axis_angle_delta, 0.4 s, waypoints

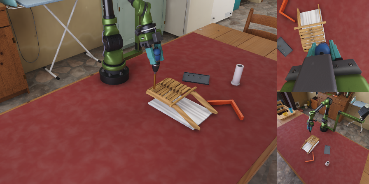R 338 -25 253, 42 -1 -91, 4 -100 3, 40. Camera 985 -755 771, -59 56 -58, 69 73 1

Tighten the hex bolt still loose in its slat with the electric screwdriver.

position: 0.0 0.0 -0.3; rotation: 0.41 0.91 0.01 0.7; gripper: 3.0
